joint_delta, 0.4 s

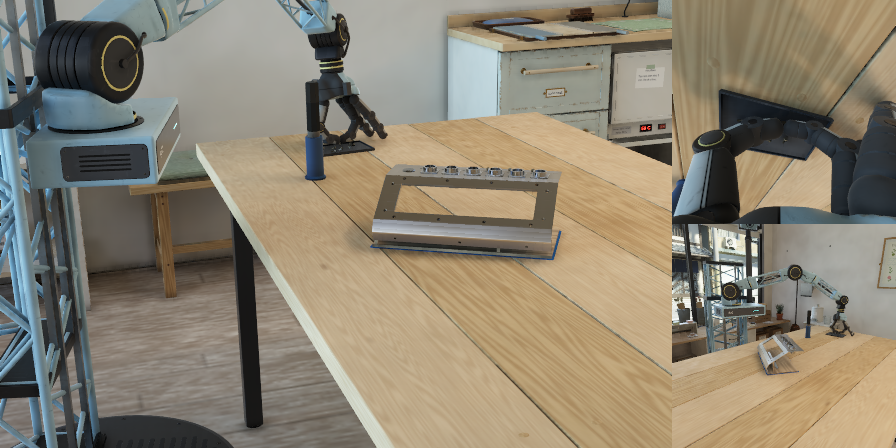R joints -59 68 6 55 -14 62 35, 507 755 13, 7 -10 -99, 84 54 1, 0, tips 0 -13 157, 30 118 163, 0 10 160, -30 114 165. Torso joints 464. Camera 408 -1680 579, 3 95 -31, 100 -4 -3

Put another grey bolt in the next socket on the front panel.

R611405563713581244507500t500501500i500501500m500498499r500500499
